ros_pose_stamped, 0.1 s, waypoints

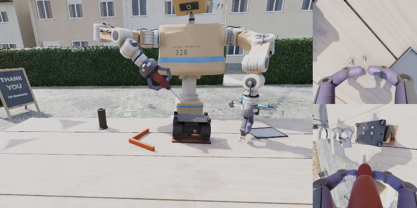R 389 -151 229, 0 70 -71, 0 -71 -70, 23, tips 0 -20 130, 0 19 130. L 473 200 22, -1 0 -100, -77 64 1, 8, tips 0 13 130, 0 -12 130. Base. Camera 1160 -131 366, -96 -8 -28, -8 100 -2
right_pose: {position: {x: 0.3895, y: -0.1507, z: 0.2286}, orientation: {x: -0.926, y: -0.001, z: 0.002, w: 0.377}}
right_gripper: {position: 0.0229}
right_thumb: {thumb_x: 0.0000, thumb_y: -0.0205, thumb_z: 0.1299}
right_index: {index_x: 0.0000, index_y: 0.0190, index_z: 0.1296}
left_pose: {position: {x: 0.4732, y: 0.2000, z: 0.0225}, orientation: {x: 0.422, y: -0.906, z: -0.003, w: 0.003}}
left_gripper: {position: 0.0080}
left_thumb: {thumb_x: 0.0000, thumb_y: 0.0127, thumb_z: 0.1300}
left_index: {index_x: 0.0000, index_y: -0.0120, index_z: 0.1305}
base: {forward: 0.0000, left: 0.0000, turn_left: 0.000}

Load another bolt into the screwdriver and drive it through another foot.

right_pose: {position: {x: 0.3902, y: -0.1509, z: 0.2289}, orientation: {x: -0.927, y: 0.002, z: -0.001, w: 0.376}}
right_gripper: {position: 0.0083}
right_thumb: {thumb_x: 0.0000, thumb_y: -0.0065, thumb_z: 0.1221}
right_index: {index_x: 0.0000, index_y: -0.0030, index_z: 0.1157}
left_pose: {position: {x: 0.4685, y: 0.1989, z: 0.0050}, orientation: {x: 0.440, y: -0.898, z: -0.001, w: 0.002}}
left_gripper: {position: 0.0078}
left_thumb: {thumb_x: 0.0000, thumb_y: 0.0126, thumb_z: 0.1304}
left_index: {index_x: 0.0000, index_y: -0.0122, index_z: 0.1306}
base: {forward: 0.0000, left: -0.0003, turn_left: -0.001}
